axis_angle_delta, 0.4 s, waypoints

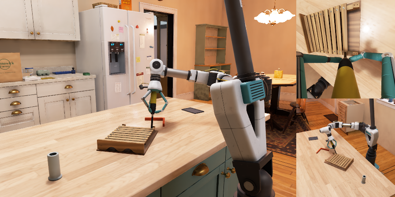R 597 -94 94, -20 32 -93, -5 -95 -32, 19, tips 0 -17 166, 15 8 166, -13 6 166. Base. Camera -248 780 446, 70 -69 -20, -71 -71 -1

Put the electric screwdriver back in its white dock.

position: 0.2 -0.4 0.2; rotation: 0.84 0.54 0.03 4.1; gripper: 0.4; thumb: 0.0 2.2 -1.6; index: -2.6 -1.3 -2.1; middle: 1.9 -1.8 -1.7
base: 0.0 0.0 0.0
